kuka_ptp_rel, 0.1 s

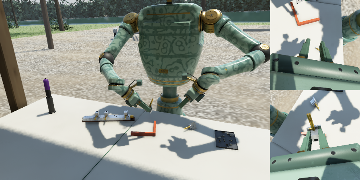R joints 51 18 -68 69 125 -90 -64, 402 -3 148, -41 60 -69, 82 58 2, 20. L joints 44 56 -67 107 113 -73 -43, 354 169 177, -14 -58 -80, -98 19 4, 28. Torso joints 432. Base. Camera 1300 366 618, -84 -41 -35, -42 91 -4

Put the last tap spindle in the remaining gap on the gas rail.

R: PTP_REL {A1 1.30, A2 1.65, A3 -2.01, A4 0.71, A5 0.84, A6 -0.14, A7 3.62}
R: GRIP(0.4)
L: PTP_REL {A1 0.07, A2 0.05, A3 -1.12, A4 0.87, A5 -2.75, A6 0.29, A7 5.19}
